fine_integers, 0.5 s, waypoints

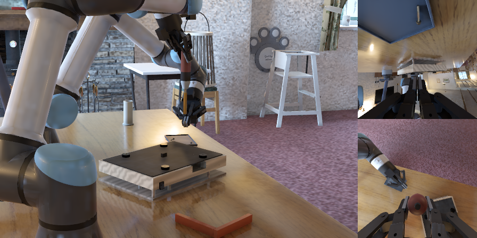R 519 200 346, 45 12 -88, 27 -96 1, 33. L 566 295 100, -44 -76 -48, 84 -53 8, 2. Camera -56 -1439 525, 32 92 -22, 95 -32 2
51863,20010,34579,-29684,-4131,-7409,3257,56587,29479,9970,20527,10727,-11517,165

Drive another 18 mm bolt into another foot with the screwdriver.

51871,19963,34671,-29664,-4130,-7462,2277,54852,24902,10917,17352,10049,-14651,0
